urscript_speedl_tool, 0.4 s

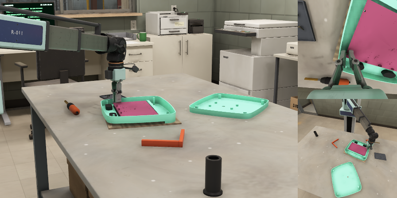R -141 427 1793, 0 100 0, 56 0 -83, 8. Base. Camera 473, 0 23 97, 100 1 0

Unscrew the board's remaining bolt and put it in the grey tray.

speedl(in_tool([-0.001, 0.000, -0.004, 0.00, 0.00, 0.70]), a=5)
rq_move(231)
set_base([0.000, 0.000, 0.000])
